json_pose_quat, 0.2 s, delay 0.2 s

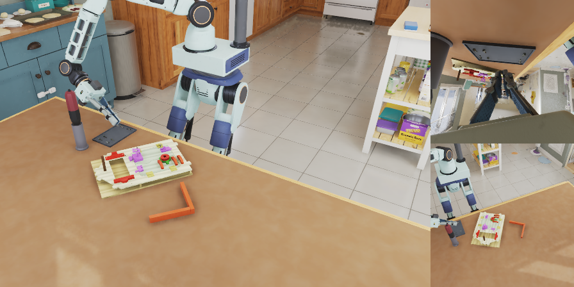R 482 -97 63, 8 84 -54, -94 -13 -33, 6. Base. Camera 1338 923 773, -71 -46 -54, -54 84 0
{"arm": {"position": [0.482, -0.097, 0.063], "rotation": [0.410, -0.710, 0.517, 0.245], "gripper": 0.006}, "base": [0.000, 0.000, 0.000]}

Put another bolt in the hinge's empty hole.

{"arm": {"position": [0.484, -0.078, 0.073], "rotation": [0.413, -0.794, 0.410, 0.175], "gripper": 0.004}}
